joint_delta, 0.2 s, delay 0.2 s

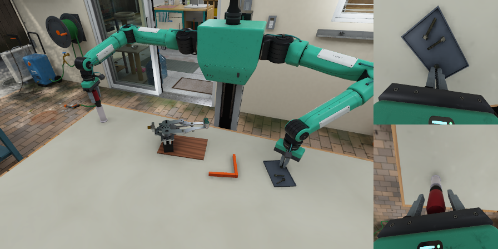R joints 67 96 -79 90 -87 78 69, 414 -707 928, 0 1 -100, 97 26 0, 62. L joints 79 71 -112 118 -110 63 31, 432 371 780, 0 0 -100, -36 -93 0, 5. Torso joints 638. Base. Camera 1177 195 1510, -73 -31 -61, -37 93 -3

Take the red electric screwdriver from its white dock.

R500499500497501501498438 L500493502498501503505495 B500500500
